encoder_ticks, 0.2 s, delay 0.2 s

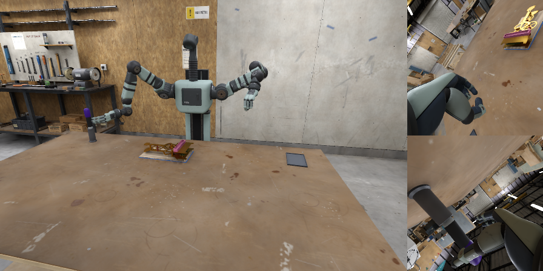R joints 136 23 -37 124 -19 78 -97, 443 -557 144, 26 -96 -6, 97 26 -4, 81, tips 13 -11 103, 17 88 105, 3 89 105, -11 90 103. L joints 171 64 26 101 59 -25 -74, 472 384 241, 0 0 -100, -94 34 0, 3, tips 15 -28 91, 15 -51 92, 5 -37 62, -8 -34 55. Torso joints 609. Base. Camera 1677 333 526, -93 -15 -34, -16 99 0
3592,2308,1629,3463,1833,2939,946,81,13,-11,103,17,88,105,3,89,105,-11,90,103,3989,2771,2343,3192,2717,1768,1202,3,15,-28,91,15,-51,92,5,-37,62,-8,-34,55,609,0,0,2048

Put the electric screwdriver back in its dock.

3582,2291,1623,3472,1825,2947,957,80,13,-10,104,18,89,105,3,90,105,-11,90,103,3990,2771,2343,3193,2718,1769,1202,3,14,-28,91,15,-50,92,5,-37,63,-8,-35,54,609,0,0,2048
